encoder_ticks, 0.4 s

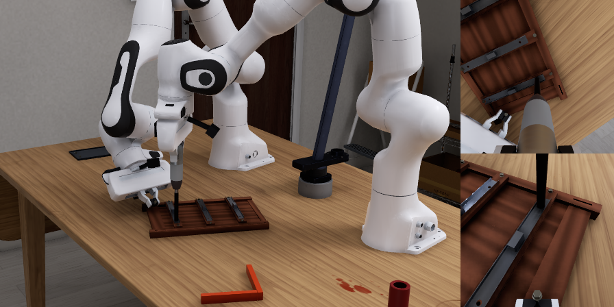R joints 6 30 14 133 85 42 24, 485 -107 38, -7 77 -64, 100 9 0, 2. L joints 2 11 38 127 -10 45 2, 478 13 206, 0 1 -100, 71 70 0, 32. Camera 1359 1529 774, -54 -78 -31, -83 56 2
2116,2386,2205,3561,3012,2527,2326,2,2076,2177,2477,3493,1930,2555,2068,32

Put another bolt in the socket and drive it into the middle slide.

2116,2386,2205,3561,3012,2527,2326,0,2077,2182,2476,3494,1927,2557,2070,0
